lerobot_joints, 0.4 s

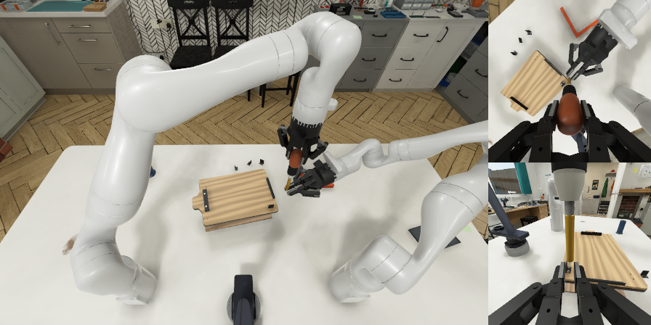R joints -53 69 -52 115 -19 56 132, 336 -175 920, -32 92 -23, 94 33 0, 13. L joints 54 36 -17 50 10 95 -34, 328 -154 1109, 1 0 -100, -54 -84 -1, 34. Camera -84 -1 1581, 63 -1 -77, -1 -100 0
{"right_j1.pos": -52.8, "right_j2.pos": 69.3, "right_j3.pos": -51.9, "right_j4.pos": 114.9, "right_j5.pos": -18.9, "right_j6.pos": 56.3, "right_j7.pos": 132.3, "right_grip.pos": 15, "left_j1.pos": 54.0, "left_j2.pos": 35.5, "left_j3.pos": -16.5, "left_j4.pos": 50.5, "left_j5.pos": 10.1, "left_j6.pos": 94.9, "left_j7.pos": -33.7, "left_grip.pos": 40}

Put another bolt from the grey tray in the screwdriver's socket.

{"right_j1.pos": -53.8, "right_j2.pos": 67.6, "right_j3.pos": -51.4, "right_j4.pos": 113.1, "right_j5.pos": -18.7, "right_j6.pos": 58.7, "right_j7.pos": 130.7, "right_grip.pos": 15, "left_j1.pos": 53.3, "left_j2.pos": 34.6, "left_j3.pos": -16.5, "left_j4.pos": 49.4, "left_j5.pos": 9.9, "left_j6.pos": 96.7, "left_j7.pos": -32.8, "left_grip.pos": 0}
